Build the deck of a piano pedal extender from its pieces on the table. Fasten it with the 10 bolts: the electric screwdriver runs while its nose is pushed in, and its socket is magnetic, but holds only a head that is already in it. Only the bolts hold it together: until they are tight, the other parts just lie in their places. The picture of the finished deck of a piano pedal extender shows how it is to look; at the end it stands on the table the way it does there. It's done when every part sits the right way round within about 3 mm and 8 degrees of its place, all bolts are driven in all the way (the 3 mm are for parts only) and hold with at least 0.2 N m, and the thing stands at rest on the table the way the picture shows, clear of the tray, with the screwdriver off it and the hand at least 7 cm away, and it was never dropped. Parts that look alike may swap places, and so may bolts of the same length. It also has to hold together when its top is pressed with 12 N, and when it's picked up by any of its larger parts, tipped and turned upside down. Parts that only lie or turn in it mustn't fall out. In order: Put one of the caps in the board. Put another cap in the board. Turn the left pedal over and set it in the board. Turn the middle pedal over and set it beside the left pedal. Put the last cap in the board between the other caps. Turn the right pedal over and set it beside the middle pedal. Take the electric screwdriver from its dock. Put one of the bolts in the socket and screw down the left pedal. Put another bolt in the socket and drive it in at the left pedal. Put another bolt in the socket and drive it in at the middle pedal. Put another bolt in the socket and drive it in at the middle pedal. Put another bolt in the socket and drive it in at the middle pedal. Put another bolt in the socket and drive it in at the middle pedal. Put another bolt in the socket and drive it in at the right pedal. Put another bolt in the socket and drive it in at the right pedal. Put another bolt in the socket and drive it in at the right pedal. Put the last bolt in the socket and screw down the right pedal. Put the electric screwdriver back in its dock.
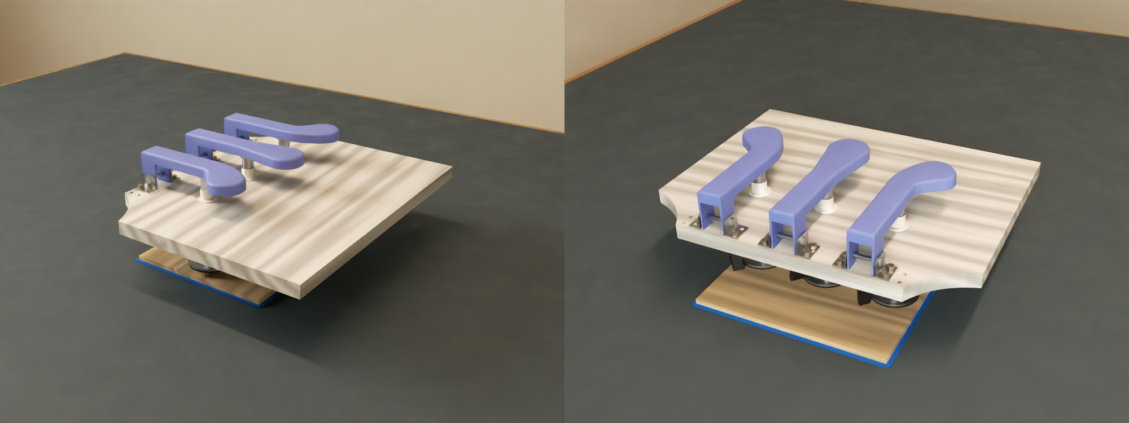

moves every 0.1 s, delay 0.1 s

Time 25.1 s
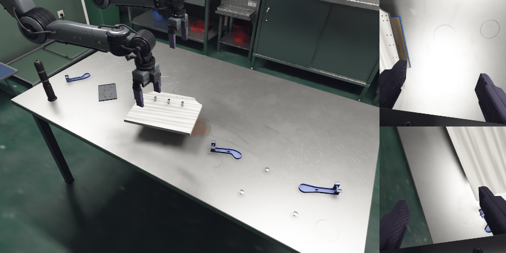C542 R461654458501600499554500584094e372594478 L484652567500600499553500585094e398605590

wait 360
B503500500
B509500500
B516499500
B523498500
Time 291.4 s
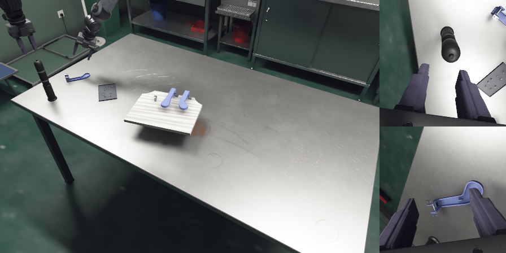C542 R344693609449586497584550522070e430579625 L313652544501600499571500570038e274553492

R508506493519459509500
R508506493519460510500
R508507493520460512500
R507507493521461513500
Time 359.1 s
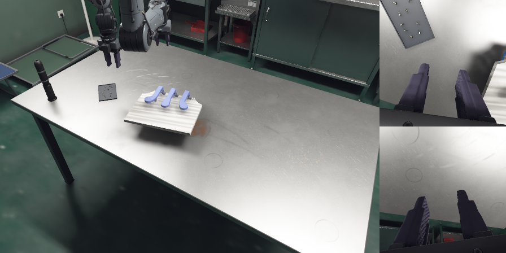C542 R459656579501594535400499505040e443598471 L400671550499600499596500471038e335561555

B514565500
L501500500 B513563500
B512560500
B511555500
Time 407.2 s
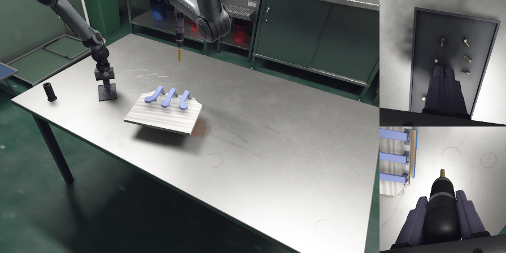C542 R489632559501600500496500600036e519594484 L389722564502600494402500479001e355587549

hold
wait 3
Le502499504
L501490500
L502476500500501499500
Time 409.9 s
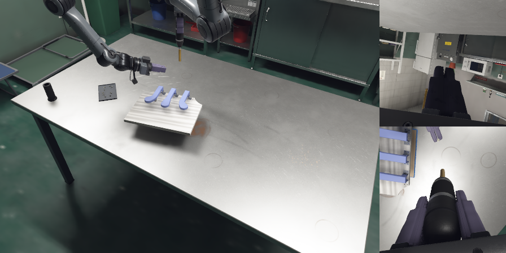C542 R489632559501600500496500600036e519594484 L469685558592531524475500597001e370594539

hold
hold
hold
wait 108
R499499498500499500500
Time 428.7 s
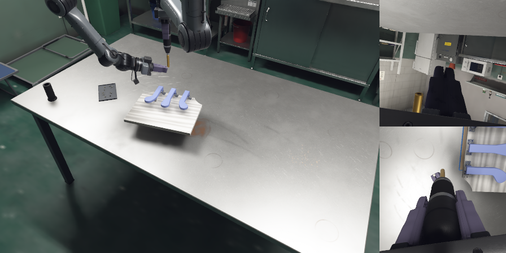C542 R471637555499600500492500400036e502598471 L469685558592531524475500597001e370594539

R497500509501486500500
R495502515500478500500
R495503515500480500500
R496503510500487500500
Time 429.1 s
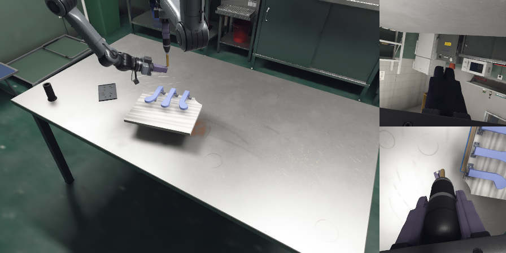C542 R469638559499600500514500401036e499598474 L469685558592531524475500597001e370594539

R498502504500494500500
R500501501 L500499500
hold
R500500500
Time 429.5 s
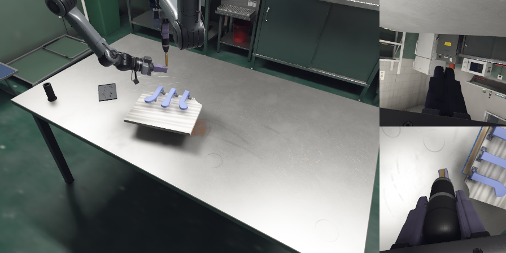C542 R468639561499600500523500403036e498598475 L469685558592531524475500597001e370594539

hold
R500500500
R500501500
hold
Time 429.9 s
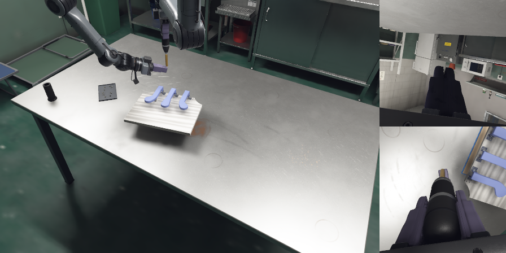C542 R468639561499600500522500403036e498598475 L469685558592531524475500597001e370594540

hold
R501501500
hold
hold
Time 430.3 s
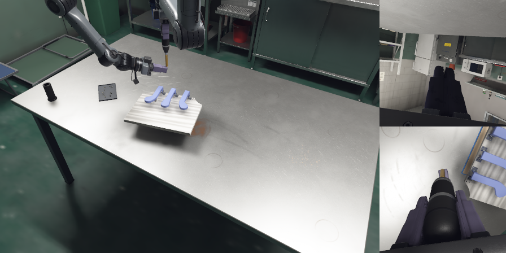C542 R468639561498600500522500403036e498598475 L469685558592532524475500597001e370594540

hold
hold
hold
hold
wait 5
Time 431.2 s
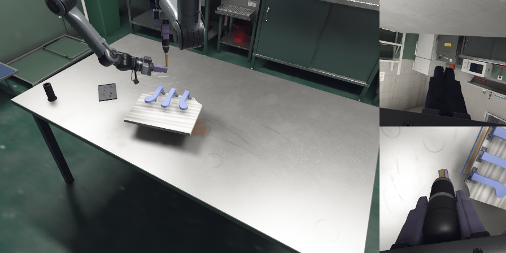C542 R468639561499600500522500403036e498598474 L469685558592532524475500597001e370594540

hold
hold
hold
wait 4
R500499500
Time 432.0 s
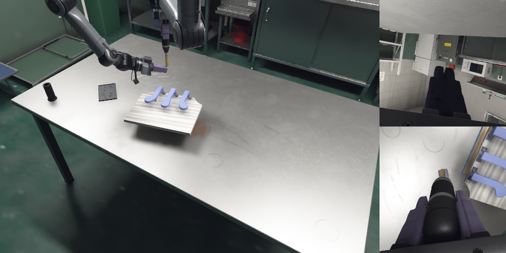C542 R468639561499600500522500403036e498598475 L469685558592532524475500597001e370594540

R500497500
R500497501
R500497501
R499497501500506500500
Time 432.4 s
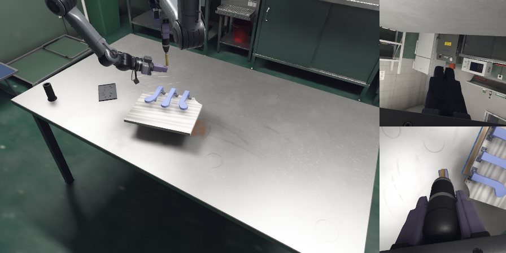C542 R469639561499600500522500403036e498598475 L469685558592531524475500597001e370594540

R500498500500513500500
R500499500500518500500
R500499500500520500500
R500498501500515500500
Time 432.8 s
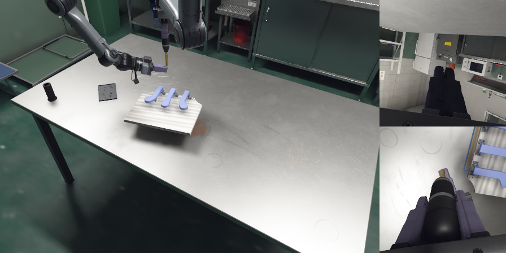C542 R469639561499600500502500400036e499598475 L469685558592531524475500597001e370594540

R500498501500507500500
hold
R500499500
hold
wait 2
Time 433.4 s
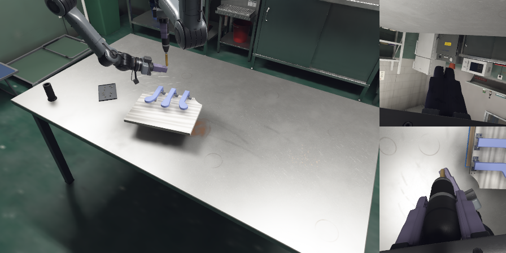C542 R469638561499600500492500400036e499598476 L469685558592531524475500597001e370594540

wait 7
R500500500
hold
R500500500
hold
R500500500
hold
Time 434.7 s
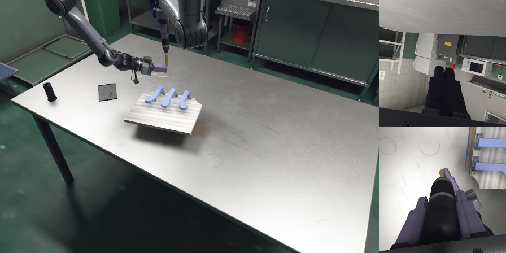C542 R469639561499600500492500400036e499598476 L469685558592531524475500597001e370594540

hold
R500499500
hold
R500500500
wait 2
R501500500
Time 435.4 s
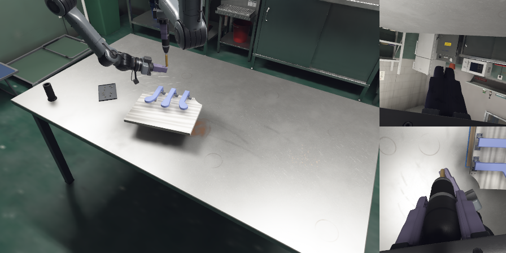C542 R469640561499600500492500400036e499598475 L469685558592531524475500597001e370594540

hold
R500500500
hold
hold
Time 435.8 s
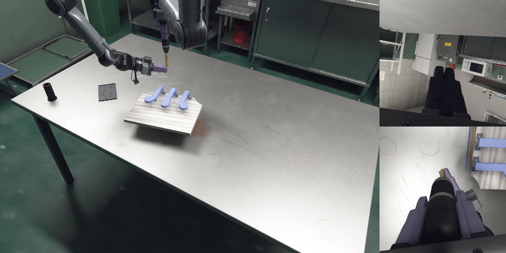C542 R469640561498600500492500400036e499598475 L469685558592531524475500597001e370594540

hold
hold
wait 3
R500501500
hold
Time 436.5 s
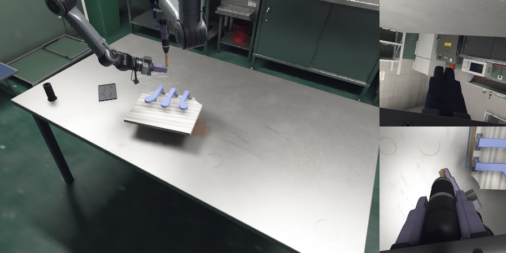C542 R469640561498600500492500400036e499598475 L469685558592531524475500597001e370594540

hold
hold
hold
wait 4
R500500500
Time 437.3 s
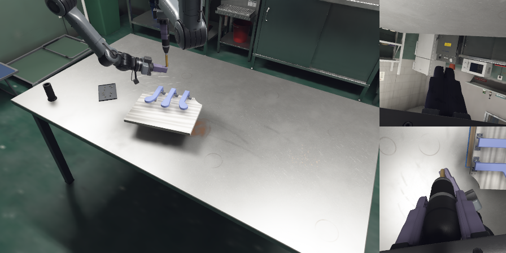C542 R469640561498600500492500400036e499598475 L469685558592531524475500597001e370594540

hold
hold
hold
L500500500500500499520
hold
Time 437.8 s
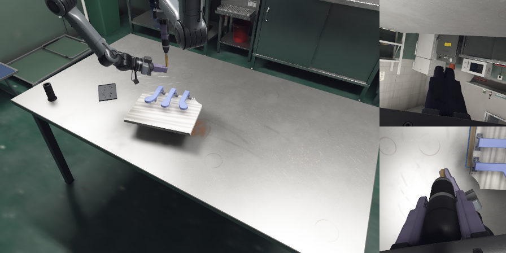C542 R469640561499600500491500400036e499598475 L469685558592531524475500597001e370594539

hold
hold
hold
hold
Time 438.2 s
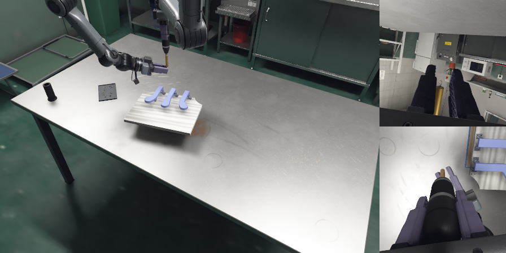C542 R469640561499600500492500400036e499598475 L469685558592531524475500597021e370594539

hold
hold
hold
hold
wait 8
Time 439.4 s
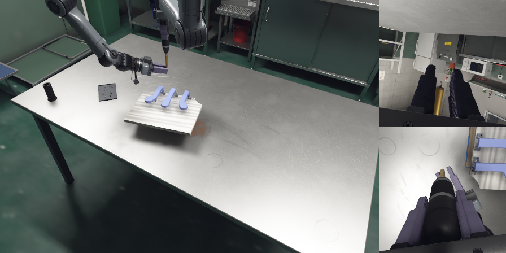C542 R469640561499600500492500400036e499598475 L469685558592531524475500597021e370594539

hold
hold
hold
hold
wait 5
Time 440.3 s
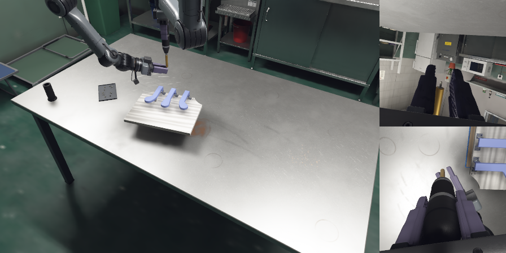C542 R469640561499600500492500400036e499598475 L469685558592531524475500597021e370594539

hold
hold
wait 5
R501498499 L498500500500500501506
R506495494 L486503499501500503500
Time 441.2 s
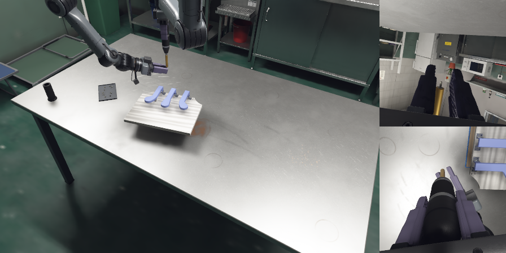C542 R469640561499600500492500400036e499598475 L469685558592531524475500597021e370594539

R513493486500501500500 L472506499503501506500e480494508
R521499476 L460510502505502514500
R527505470500502500500e514499465 L454512508507502522500
R530508467 L451514510507503526500
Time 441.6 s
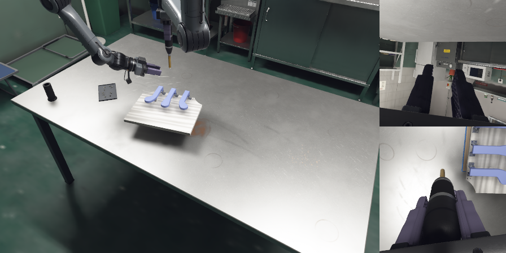C542 R476639553498600500490500400036e504598464 L456688559587544524478491597027e357589546

R531508466500502500500 L450515510507505527500
R531508467499502500500 L450515511506506527500e479478523
R531508468499502500500 L450514511505507527500
R531508468500502500500 L451513511504508526500
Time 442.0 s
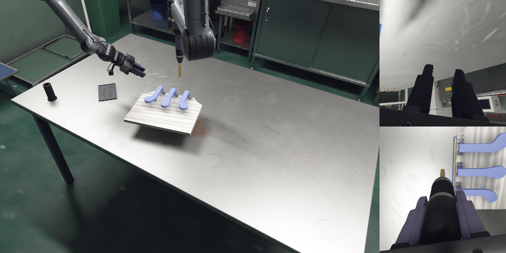C542 R488643540498600500488500401036e505596451 L436694563567570525490476596027e349582554

R529509468500502500500 L450514509503508526500
R523514475500502500500 L449514509501509526500
R515519485 L449512510500509526500e498487517
R507521493 L449511511499510526500
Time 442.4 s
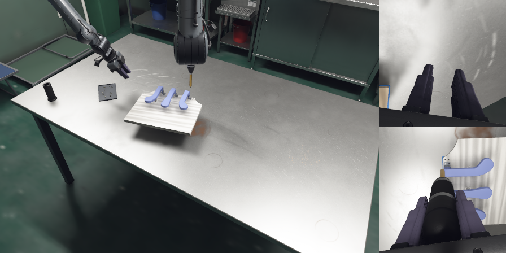C542 R501649526497600501484500401036e496591435 L410700568534592521516472595027e343573562

R502520497 L450512510498510526500
R500513500 L449512510497511526500
L451511509495511526500
L457514509495509522500
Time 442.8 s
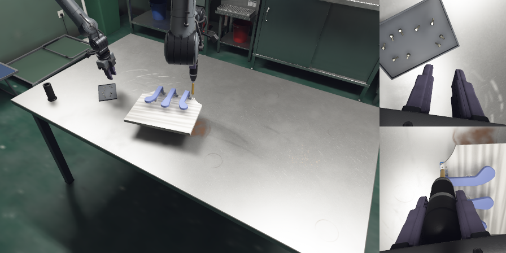C542 R502657525498600501484500401036e493591435 L387704573499599515540486590027e346572567

L467518507496507517500
L480523503497504510500
L494524501498501504500
L501516499
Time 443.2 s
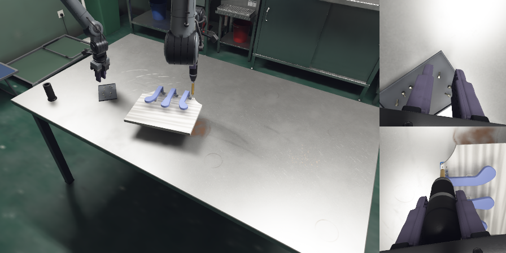C542 R502656525498600501484500401036e493591435 L374712576480597511550500587027e356578565

hold
hold
R500499500
hold
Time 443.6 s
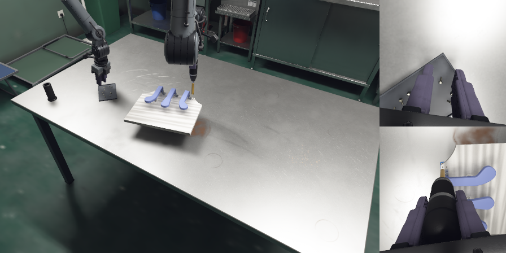C542 R502656525498600501484500401036e493591435 L375715575479597511550501587027e357579564

hold
hold
hold
hold
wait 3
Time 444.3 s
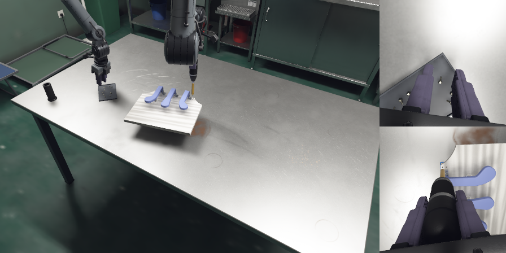C542 R502656525498600501484500401036e493591435 L375715575479597511550501587027e357579564

hold
hold
hold
hold
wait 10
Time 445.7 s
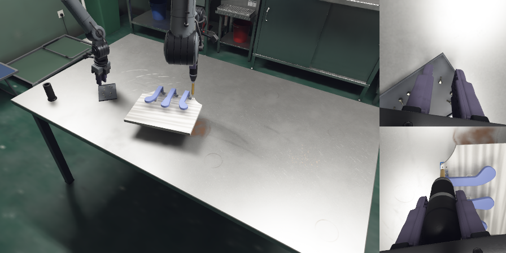C542 R502656525498600501484500401036e493591435 L375715575479597511550501587027e357579564

hold
hold
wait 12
L500500500500500500481
R497501497 L500504500500499500500
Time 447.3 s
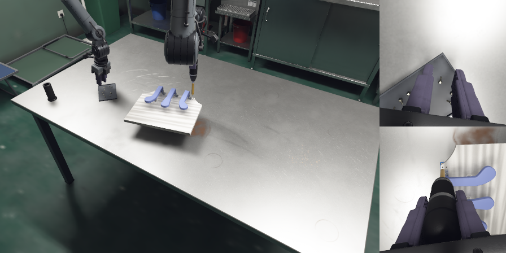C542 R502656525498600501484500401036e493591435 L375715575479597511550501587027e357579564

R493505492 L500509500500498500500
R493506491 L500511500500498500500
R496504496 L500511499
R499502501 L500508500
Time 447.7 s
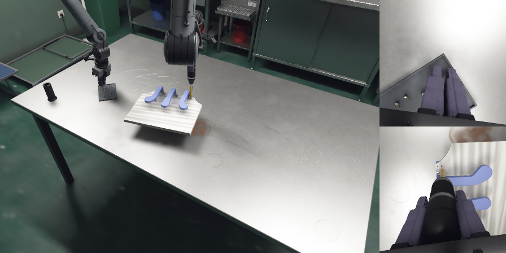C542 R499659522498600500484500401036e493590433 L375719575479597510547501588007e361582562

L501505500
R500500501 L500503501
R499500501 L500502500
R499500501 L500502500
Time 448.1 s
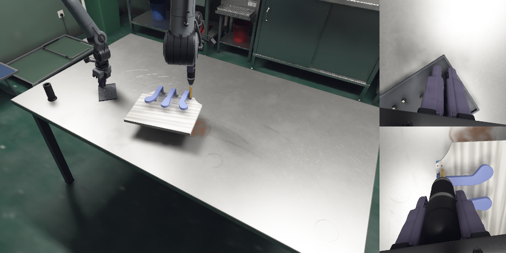C542 R499660523498600500484500401036e492590433 L375721575479597510548501588007e362583561

R500500500
R501500500
L500501500
hold
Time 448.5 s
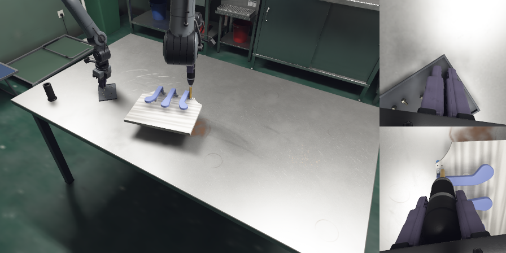C542 R499660523498600501484500401036e492590433 L375721575479597510548501588007e363583561

R500499500 L500501500500500500493
hold
hold
R501499500
hold
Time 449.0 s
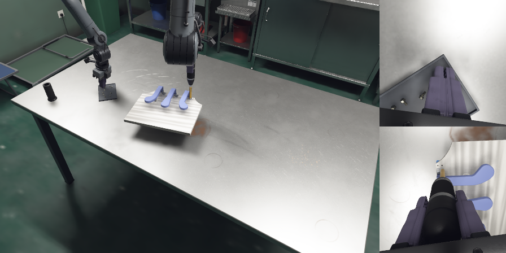C542 R499660523498600501484500401036e492590433 L375721576479597510548501588001e363583561

R500499500
hold
R500500499
hold
hold
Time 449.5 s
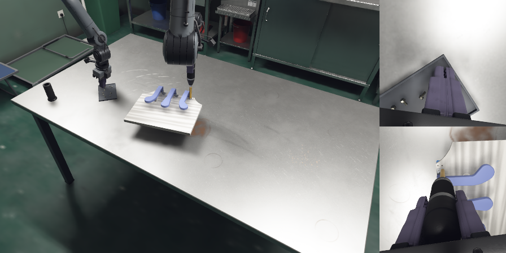C542 R499660523498600501484500401036e492590433 L375721575479597510548501588001e363583561

hold
hold
R500500500
hold
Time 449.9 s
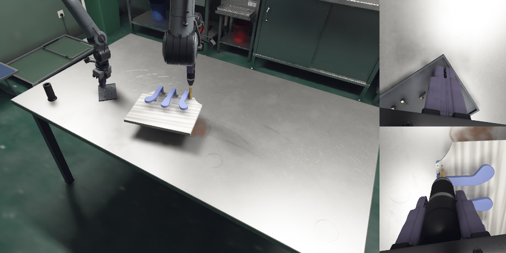C542 R499661523498600501484500401036e492590433 L375721575479597510548501588001e363583561

hold
R501499500
hold
hold
hold
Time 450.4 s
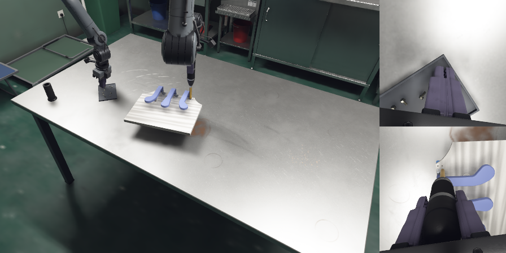C542 R499661523497600501484500401036e491590434 L375721575479597510548501588001e363583561

hold
hold
hold
hold
hold
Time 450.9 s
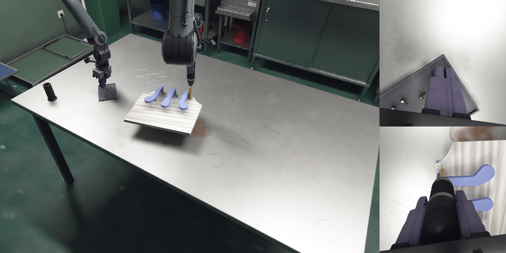C542 R499661523498600501484500401036e491590434 L375721575479597510548501588001e363583561

hold
hold
hold
hold
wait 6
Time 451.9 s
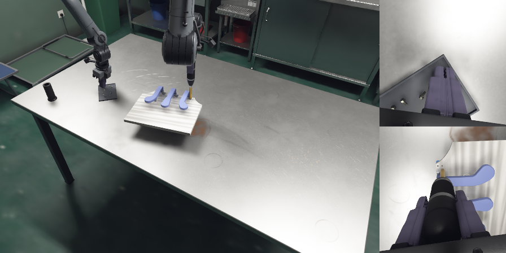C542 R499661523498600501484500401036e492590434 L375721575479597510548501588001e363583561

hold
hold
hold
hold
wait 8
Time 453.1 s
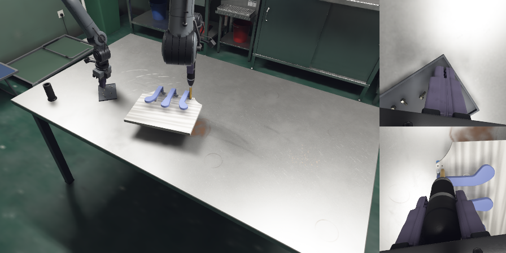C542 R499661523498600501484500401036e491590434 L375721575479597510548501588001e363583561

hold
hold
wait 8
R500499500 L500490499e492492508
L501475499501499500500
